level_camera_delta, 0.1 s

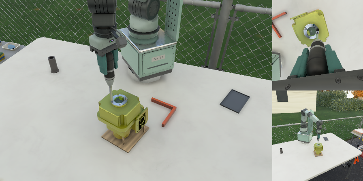R -93 450 655, 0 100 1, -68 0 -73, 36. Camera 810, 0 65 76, 100 0 0

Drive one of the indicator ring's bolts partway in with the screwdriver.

R501500501499484500465
